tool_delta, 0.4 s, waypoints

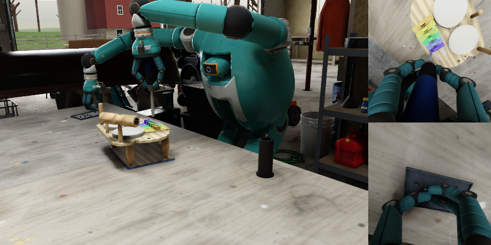R -450 355 1573, -1 100 0, -42 0 -91, 0, tips 0 -6 129, 12 4 130, -12 4 130. L -114 160 1079, 7 100 1, -99 7 14, 17, tips 0 18 145, 12 -17 146, -12 -16 147. Base. Camera 383, -1 26 96, 100 3 0

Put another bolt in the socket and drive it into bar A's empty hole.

R520507480495508463500t500501500i500500500m500500500 L490505480493495500486t500475487i500526487m500518493 B500500500
